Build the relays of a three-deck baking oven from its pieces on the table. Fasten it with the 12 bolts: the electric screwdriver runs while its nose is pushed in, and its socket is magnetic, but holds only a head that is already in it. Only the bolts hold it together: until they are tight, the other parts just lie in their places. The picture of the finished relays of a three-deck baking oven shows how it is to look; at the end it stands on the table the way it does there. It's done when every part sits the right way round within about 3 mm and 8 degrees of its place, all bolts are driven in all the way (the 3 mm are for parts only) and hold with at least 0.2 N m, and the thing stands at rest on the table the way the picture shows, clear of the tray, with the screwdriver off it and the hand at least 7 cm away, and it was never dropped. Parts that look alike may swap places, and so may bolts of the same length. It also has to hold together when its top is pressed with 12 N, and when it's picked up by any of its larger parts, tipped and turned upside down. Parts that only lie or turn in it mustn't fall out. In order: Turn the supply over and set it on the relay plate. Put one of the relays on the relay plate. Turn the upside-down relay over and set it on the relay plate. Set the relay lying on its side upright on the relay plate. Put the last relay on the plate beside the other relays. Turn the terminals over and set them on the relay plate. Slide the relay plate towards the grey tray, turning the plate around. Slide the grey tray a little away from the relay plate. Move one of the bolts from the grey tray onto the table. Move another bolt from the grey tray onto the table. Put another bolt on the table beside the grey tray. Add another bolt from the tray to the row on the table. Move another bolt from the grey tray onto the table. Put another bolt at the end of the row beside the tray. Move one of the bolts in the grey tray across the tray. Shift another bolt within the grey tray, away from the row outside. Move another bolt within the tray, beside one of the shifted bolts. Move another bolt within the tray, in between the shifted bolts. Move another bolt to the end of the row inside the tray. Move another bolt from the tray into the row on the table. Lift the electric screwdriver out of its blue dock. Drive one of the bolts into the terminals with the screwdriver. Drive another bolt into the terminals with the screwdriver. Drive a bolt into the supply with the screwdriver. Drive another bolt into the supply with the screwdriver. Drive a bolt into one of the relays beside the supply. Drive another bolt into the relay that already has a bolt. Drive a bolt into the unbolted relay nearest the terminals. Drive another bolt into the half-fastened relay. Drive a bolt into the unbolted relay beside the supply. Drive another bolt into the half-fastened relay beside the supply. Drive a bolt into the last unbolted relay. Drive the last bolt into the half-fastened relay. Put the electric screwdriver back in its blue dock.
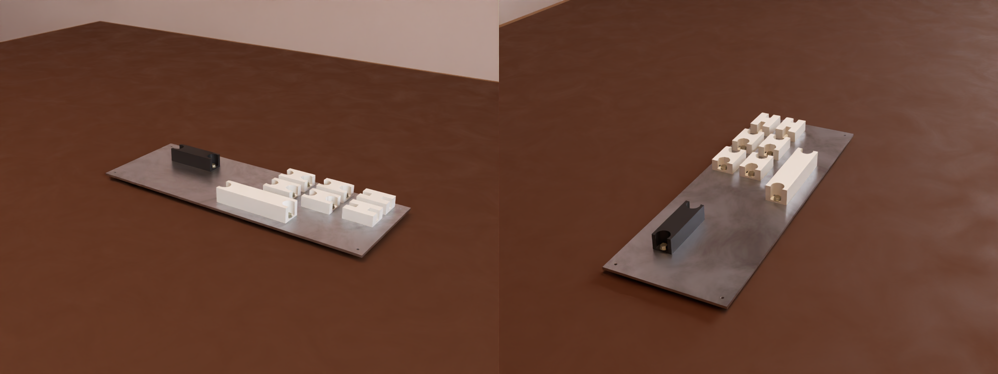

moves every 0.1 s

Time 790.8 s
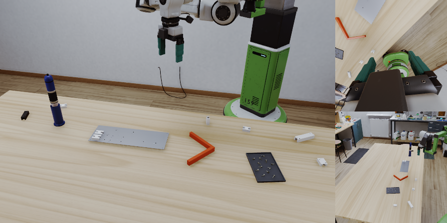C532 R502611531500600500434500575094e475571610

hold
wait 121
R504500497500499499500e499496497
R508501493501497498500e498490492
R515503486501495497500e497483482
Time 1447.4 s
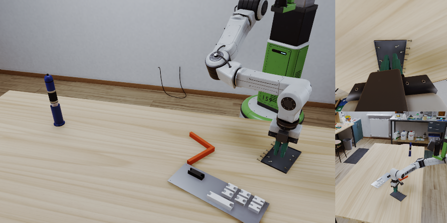C532 R599672452505600505417501556011e551616522

R492502499500534497500e495511509
R492503499501534497500
R492503499501534497500
R492503499502534497500
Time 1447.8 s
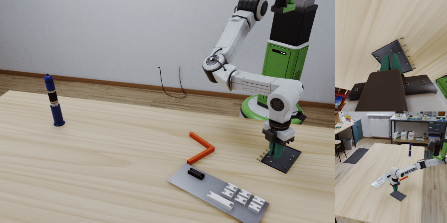C532 R596673451511599502455503589011e549621526

R492504499502533496500e499511509
R493505499502530496500
R494504499502524497500
R496504500502518498500
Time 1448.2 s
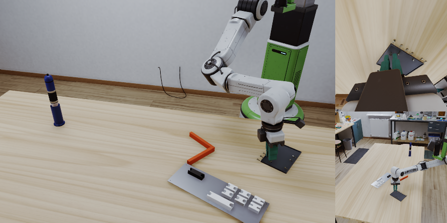C532 R593675451516599499497501600011e550626530

R497502499501511499500
R499502500501505499500
R500501500500502500500
hold
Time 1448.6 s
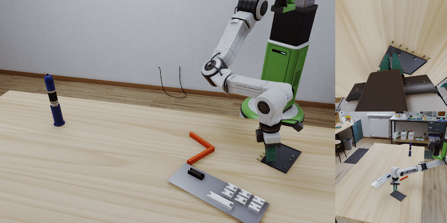C532 R592676451518598499508500600011e550627531

hold
hold
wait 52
R501499500
R503499500
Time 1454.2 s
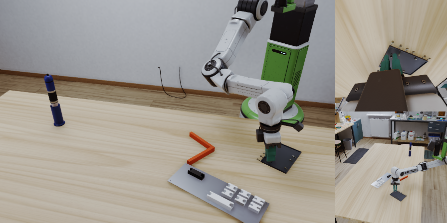C532 R592676451517599499508500600011e550627531

R505500500
R507503500
R507505500
R506506500
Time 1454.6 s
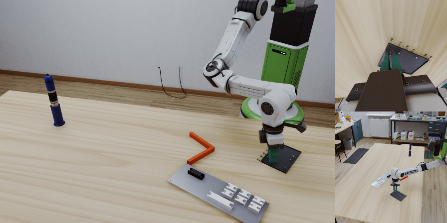C532 R595677451517599499508500600011e552628530

R503506500
R501505500
R500503500
hold
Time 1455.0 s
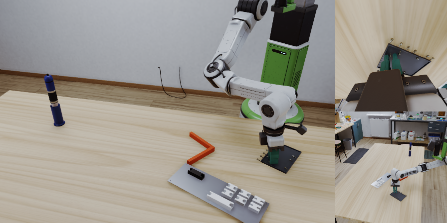C532 R595679451517599499508500600011e552628530

hold
R501500500500500500495
hold
hold
hold
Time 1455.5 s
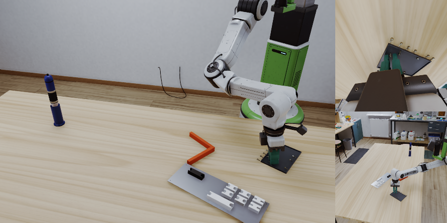C532 R596679451517599499508500600011e553629530

hold
hold
R500498500
R500496500
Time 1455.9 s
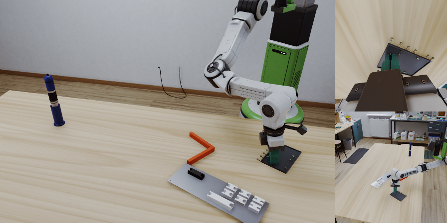C532 R596679451517599499508500600006e553628530

R500494500
R500493500
R499494500
hold
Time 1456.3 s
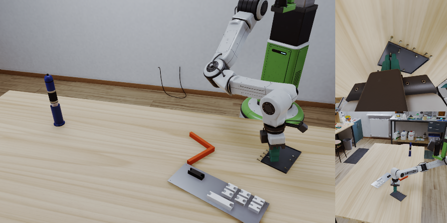C532 R596677451517599499508500600006e552628530

hold
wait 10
R501499500500499500500
R501499500500497500500e497496498
R501498501500495501500
